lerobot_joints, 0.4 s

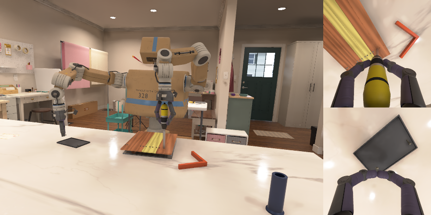R joints 109 39 -124 70 -72 25 82, 456 -393 38, -6 8 -100, 78 63 0, 0, tips 0 -7 129, 0 7 129. L joints 129 7 -122 81 -71 38 45, 450 163 171, 1 3 -100, 42 91 3, 25, tips 0 21 146, 0 -21 146. Torso joints 388. Base. Camera 1319 361 378, -96 -24 -16, -24 97 4
{"right_j1.pos": 109.2, "right_j2.pos": 39.1, "right_j3.pos": -123.6, "right_j4.pos": 70.3, "right_j5.pos": -72.3, "right_j6.pos": 24.7, "right_j7.pos": 81.6, "right_grip.pos": 0, "right_thumb_x.pos": 0.0, "right_thumb_y.pos": -7.4, "right_thumb_z.pos": 129.3, "right_index_x.pos": 0.0, "right_index_y.pos": 6.8, "right_index_z.pos": 128.7, "left_j1.pos": 129.3, "left_j2.pos": 7.4, "left_j3.pos": -122.2, "left_j4.pos": 81.1, "left_j5.pos": -71.0, "left_j6.pos": 37.8, "left_j7.pos": 44.5, "left_grip.pos": 20, "left_thumb_x.pos": 0.0, "left_thumb_y.pos": 20.7, "left_thumb_z.pos": 145.5, "left_index_x.pos": 0.0, "left_index_y.pos": -20.7, "left_index_z.pos": 145.8, "t1.pos": 387.9, "forward.pos": 0.0, "left.pos": 0.0, "turn_left.pos": 0.0}

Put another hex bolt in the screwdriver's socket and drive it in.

{"right_j1.pos": 118.0, "right_j2.pos": 46.4, "right_j3.pos": -119.0, "right_j4.pos": 92.1, "right_j5.pos": -75.9, "right_j6.pos": 21.8, "right_j7.pos": 114.2, "right_grip.pos": 0, "right_thumb_x.pos": 0.0, "right_thumb_y.pos": -5.2, "right_thumb_z.pos": 127.9, "right_index_x.pos": 0.0, "right_index_y.pos": 3.7, "right_index_z.pos": 127.6, "left_j1.pos": 130.8, "left_j2.pos": -1.9, "left_j3.pos": -122.1, "left_j4.pos": 82.6, "left_j5.pos": -73.9, "left_j6.pos": 34.5, "left_j7.pos": 51.5, "left_grip.pos": 8, "left_thumb_x.pos": 0.0, "left_thumb_y.pos": -1.4, "left_thumb_z.pos": 136.5, "left_index_x.pos": 0.0, "left_index_y.pos": 12.5, "left_index_z.pos": 129.8, "t1.pos": 386.7, "forward.pos": 0.0, "left.pos": 0.0, "turn_left.pos": 0.0}
